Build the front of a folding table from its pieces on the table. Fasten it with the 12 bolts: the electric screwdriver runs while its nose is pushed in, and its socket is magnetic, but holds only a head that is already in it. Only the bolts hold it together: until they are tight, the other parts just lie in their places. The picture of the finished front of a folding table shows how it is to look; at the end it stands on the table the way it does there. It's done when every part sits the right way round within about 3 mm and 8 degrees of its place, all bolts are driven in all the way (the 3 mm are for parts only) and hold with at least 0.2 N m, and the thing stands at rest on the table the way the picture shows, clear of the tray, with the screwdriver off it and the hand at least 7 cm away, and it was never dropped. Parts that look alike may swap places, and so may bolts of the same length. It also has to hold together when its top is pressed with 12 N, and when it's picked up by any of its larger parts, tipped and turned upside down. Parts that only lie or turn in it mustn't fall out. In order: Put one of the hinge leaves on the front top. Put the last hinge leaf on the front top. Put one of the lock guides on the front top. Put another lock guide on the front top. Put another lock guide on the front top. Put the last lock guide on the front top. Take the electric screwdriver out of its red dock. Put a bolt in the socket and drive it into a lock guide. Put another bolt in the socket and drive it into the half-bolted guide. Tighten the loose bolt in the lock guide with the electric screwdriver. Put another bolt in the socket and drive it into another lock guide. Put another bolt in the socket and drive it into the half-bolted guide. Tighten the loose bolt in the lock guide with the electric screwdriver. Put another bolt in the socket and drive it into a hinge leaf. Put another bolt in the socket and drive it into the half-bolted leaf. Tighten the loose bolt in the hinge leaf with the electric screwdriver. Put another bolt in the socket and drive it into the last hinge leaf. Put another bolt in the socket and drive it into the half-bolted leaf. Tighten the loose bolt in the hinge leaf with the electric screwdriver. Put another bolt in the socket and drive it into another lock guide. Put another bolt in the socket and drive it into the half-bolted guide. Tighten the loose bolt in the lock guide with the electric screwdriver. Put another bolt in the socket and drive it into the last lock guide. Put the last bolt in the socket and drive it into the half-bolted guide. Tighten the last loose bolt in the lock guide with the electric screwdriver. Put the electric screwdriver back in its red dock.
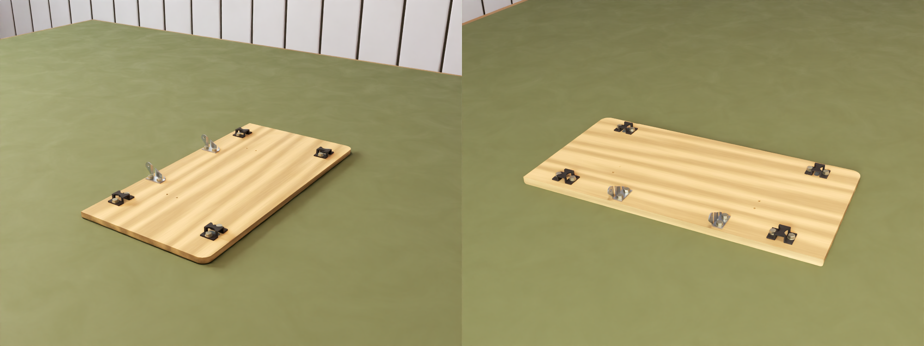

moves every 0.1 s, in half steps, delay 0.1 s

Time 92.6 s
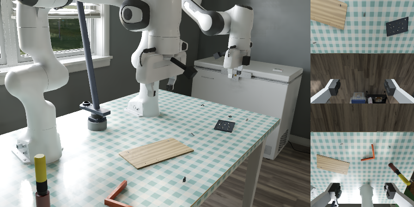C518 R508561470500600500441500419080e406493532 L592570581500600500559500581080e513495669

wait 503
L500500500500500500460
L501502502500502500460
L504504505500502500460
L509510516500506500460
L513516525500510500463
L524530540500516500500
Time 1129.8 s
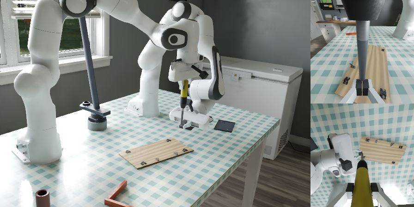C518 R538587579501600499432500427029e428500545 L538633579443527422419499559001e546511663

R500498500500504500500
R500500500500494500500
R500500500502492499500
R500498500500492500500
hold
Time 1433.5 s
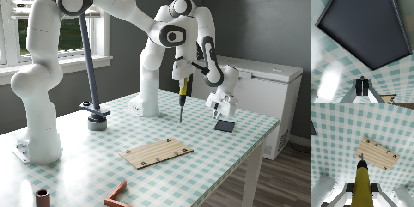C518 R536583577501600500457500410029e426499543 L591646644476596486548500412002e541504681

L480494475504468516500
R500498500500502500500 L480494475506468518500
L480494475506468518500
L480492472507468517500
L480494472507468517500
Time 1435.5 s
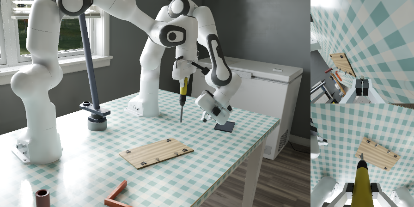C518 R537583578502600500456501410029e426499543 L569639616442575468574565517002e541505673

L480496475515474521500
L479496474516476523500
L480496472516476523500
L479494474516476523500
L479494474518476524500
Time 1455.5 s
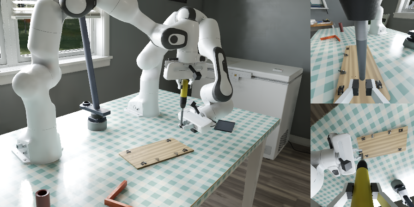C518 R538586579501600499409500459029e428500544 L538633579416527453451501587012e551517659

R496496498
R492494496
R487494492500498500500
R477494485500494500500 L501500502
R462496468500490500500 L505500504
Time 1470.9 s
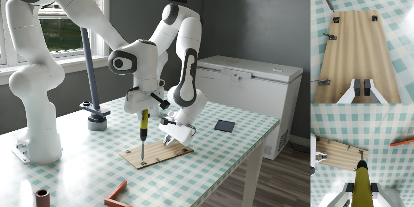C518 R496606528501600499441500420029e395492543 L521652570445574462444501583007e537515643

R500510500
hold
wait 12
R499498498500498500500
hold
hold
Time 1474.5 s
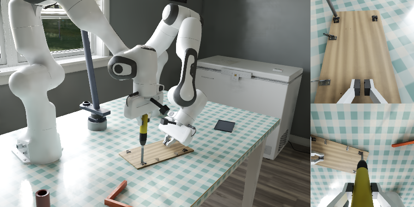C518 R495610528501600499441500419029e399492542 L521652570445574462444501583007e537515643

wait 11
R500500500
R500502500
R500504500
hold
hold
hold
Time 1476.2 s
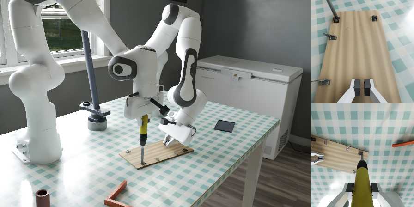C518 R496611528501600499441500419029e399492542 L521652570445574462444501583007e537515643

hold
hold
hold
hold
hold
hold
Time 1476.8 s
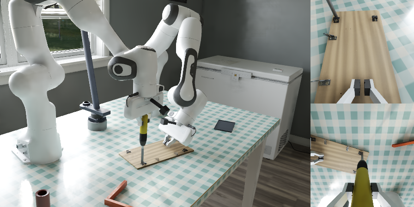C518 R496611528502600499441500419029e399492542 L521652570445574462444501583007e537515643

hold
hold
hold
hold
hold
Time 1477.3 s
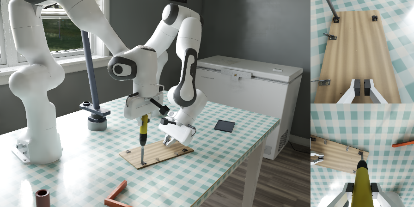C518 R496611528502600499441500419029e399492542 L521652570445574462444501583007e537515643

L500502500
L500504500
L500506500
L500506500
L500508500
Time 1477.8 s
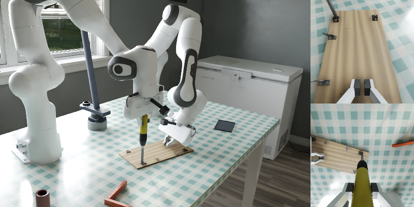C518 R496611528502600499441500419029e399492542 L521653570445574462444501583007e537516642

L500508500
hold
hold
L500506500
hold
L500504500
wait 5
R500502500 L500506500
R500508500 L500508500
R500510500
R500512500 L500510500
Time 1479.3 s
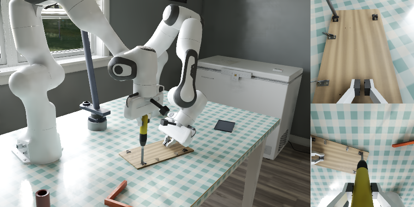C518 R496611528501600499441500419029e399492542 L521653570445574462444501583007e537516642

R500510500
R500510500
R500510500
hold
R497510500
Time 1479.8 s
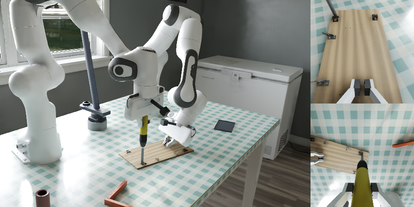C518 R496612528501600499441500419029e400492541 L521653570444574462444501583007e537516642

hold
hold
hold
R500510500
hold
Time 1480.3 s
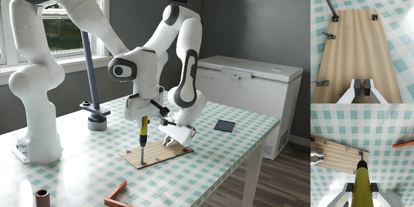C518 R496612528501600499441500419029e400492541 L521653570444574462444501583007e537516642

hold
hold
R498510501
hold
hold
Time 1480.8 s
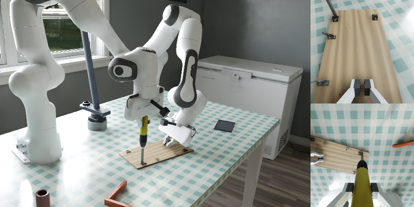C518 R496612528501600499441500419029e401492541 L521653570444574462444501583007e537516642

hold
hold
R499510498
hold
hold
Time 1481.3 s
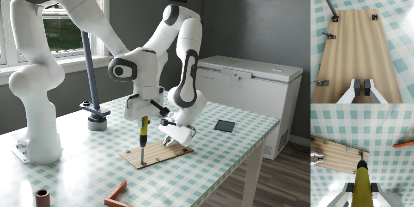C518 R496612528501600500441500419029e401492541 L521653570444574462444501583007e537516642

R498510501
hold
hold
hold
hold
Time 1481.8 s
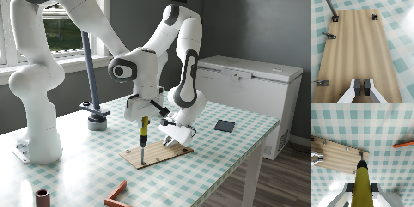C518 R496612528501600499441500419029e401492541 L521653570444574462444501583007e537516642

R498510501
hold
hold
R499510498
hold
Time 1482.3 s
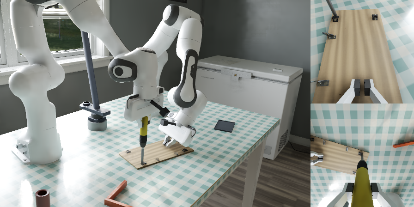C518 R496612528501600499441500419029e401492541 L521653570444574462444501583007e537516642

hold
hold
R498512501 L500508500
hold
L500510500
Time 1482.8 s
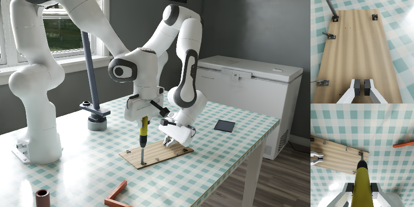C518 R496612528501600499441500419029e401492541 L521653570444574462444501583007e537516642

R497510500
hold
hold
hold
Le484500484
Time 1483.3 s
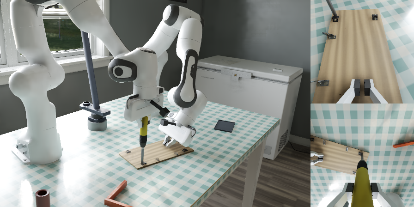C518 R496612528501600499441500419029e401492541 L521653570444574462444501583007e537516642

hold
hold
hold
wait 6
R500504500
R500496500 L500512500
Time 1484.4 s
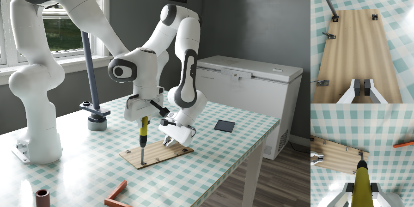C518 R496612528501600499441500419029e401492541 L521653570444574462444501583007e535515641

R500488500
R500486500
R501482502
R504482502
R506486505
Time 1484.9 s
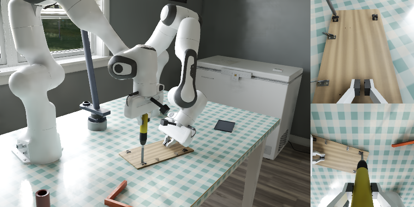C518 R496609528502600499441500419029e399492542 L521653570444574462444501583007e535515641

R510490507
R513494511
R513500511
R510502507
R508502504
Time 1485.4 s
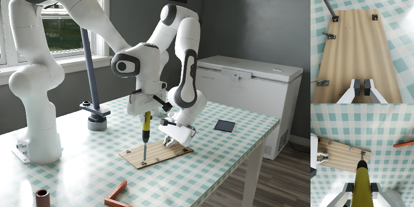C518 R498608530501600499441500419029e399492542 L521653570444574462444501583007e535515641

hold
hold
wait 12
R500500500
R503502500
R503504500500500503500
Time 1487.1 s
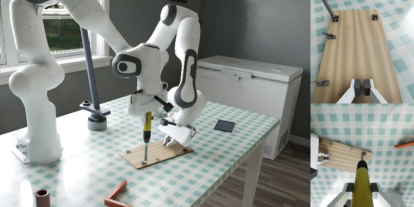C518 R499609531502600499441500419029e401492542 L521653570444574462444501583007e535515641

R502504499
R502502499
hold
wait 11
R500500500
R500506500
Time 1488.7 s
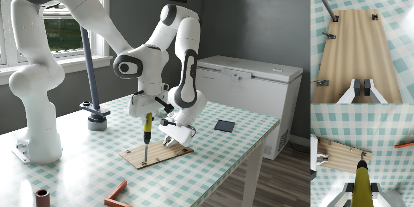C518 R500609531500600499441499419029e402492541 L521653570444574462444501583007e535515641

R500514500
R500516500
R500514500
R498514501
hold
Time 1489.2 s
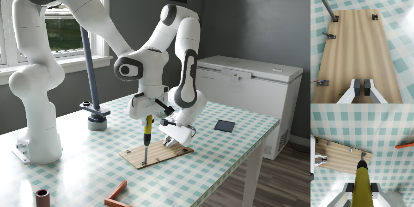C518 R500612531500600499441499419029e404493541 L521653570444574462444501583007e535515641

hold
hold
R499510498
hold
hold
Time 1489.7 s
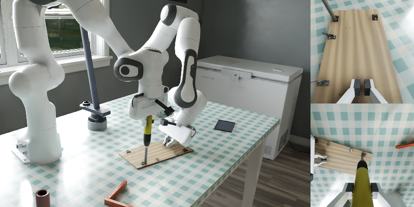C518 R500612531500600499441499419029e404493541 L521653570444574462444501583007e535515641

R498510501
hold
R498512501
hold
hold
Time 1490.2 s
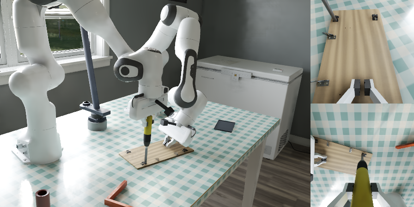C518 R500612531500600499441499419029e405493541 L521653570444574462444501583007e535515641

hold
hold
hold
R498512501
hold
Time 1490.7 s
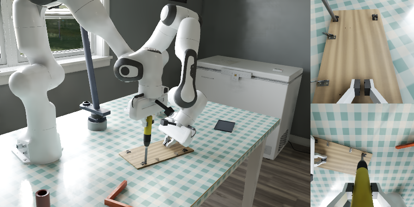C518 R500612531500600499441499419029e405493541 L521653570444574462444501583007e535515641

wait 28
R497508500
R498502501
R498494501
R497486502
R498478501
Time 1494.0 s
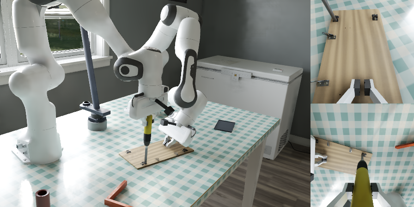C518 R500611531500600499441499419029e404493541 L521653570444574462444501583007e535515641

R500466500
R502464499 L500510500
R500464500 L500508500
R501468502 L500500500
R500476500 L500492500
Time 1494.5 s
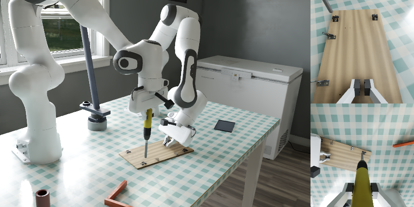C518 R499604531500600499441499419029e398492542 L521653570444574462444501583007e535515641

R498486497 L502478503
R495490494500498500500 L507462507
R492488486500494500500 L521448522
R488482477500490500500 L538438539
R482470461500484500500 L553438553
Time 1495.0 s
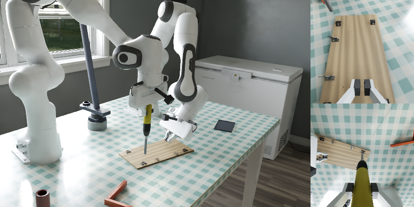C518 R499600530500600499443499418029e395492543 L522646572445574462444501583007e530510646

R473460445500478500500 L558444560
R467450430500472500500 L558450564
R463446421498468501500 L561454567
R462444416498466501500 L561456567
R461444415500466503500e467504506 L561454567
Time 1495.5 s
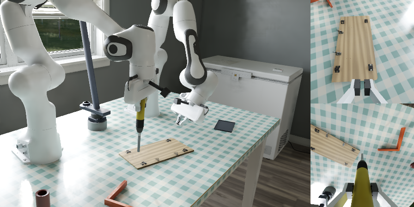C518 R492591516501600499460500408029e385492544 L535633586445574462444501583007e521499661

R461442415501466502500 L556454571
R463440418500466500500 L553456573
R462438416498468501500 L541462571
R461442415498468501500 L532468565
R457446413500466500500 L522476551
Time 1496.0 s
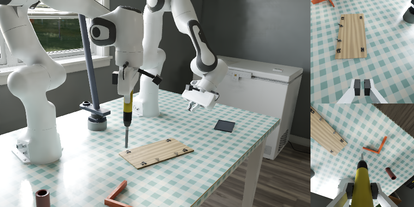C518 R482575492501600499494499400029e377493544 L550620606445574462444501583007e513494672

R454452412500466500500 L513484535
R448456414498466501500 L508490521
R444462415498466501500 L504494512
R435474416500466500500 L503498508
R428486417500468500500
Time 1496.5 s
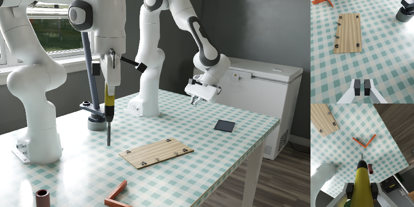C518 R469563470501600499527499404029e373494542 L554616615445574462444501583007e509493676

R421502424500468500500
R419516435498466501500
R417536446500466500500
R417550456500468500500
R418562465500468500500
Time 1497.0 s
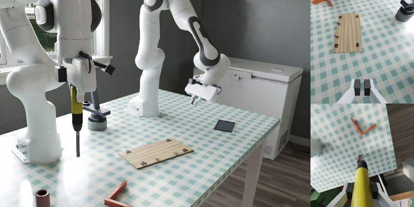C518 R449565451501600500556499417029e369495540 L554616615445574462444501583007e509493676

R421564473500468500500
R430562479500470500500
R443556482500474500500
R463544487500482500500
R480530492501488502500
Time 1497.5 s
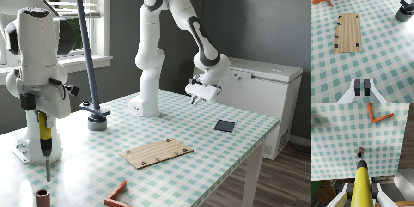C518 R430582443502600501577499437029e365497539 L554616615445574462444501583007e509493676

R493518497
R499512498
R502506499
hold
hold
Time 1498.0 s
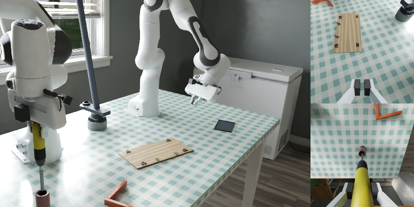C518 R427587442501600502581500441029e366496537 L554616615445574462444501583007e509493676

hold
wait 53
R498502501
R497508500
R499508498
R499504498
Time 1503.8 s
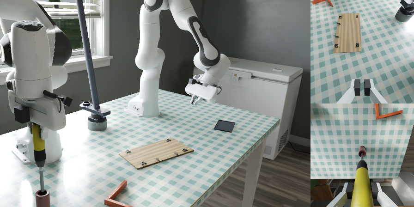C518 R427588442501600502580500441029e366496537 L554616615445574462444501583007e509493676

hold
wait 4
R500502500
R501508502
R501512502
R500512500
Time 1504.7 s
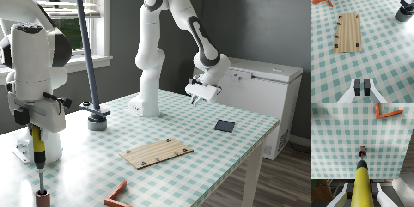C518 R427589442501600502580500441029e367496537 L554616615445574462444501583007e509493676

R500516500
R500520500
R500524500
R500528500
R503534500
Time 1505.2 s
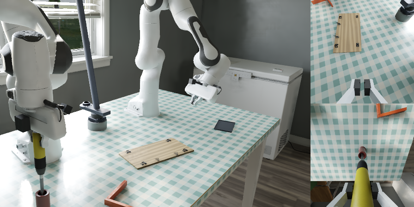C518 R427595442501600502580500441029e369495535 L554616615445574462444501583007e509493676

R501536502
R500536500
R499534498499500498500
R500532500
R498526501
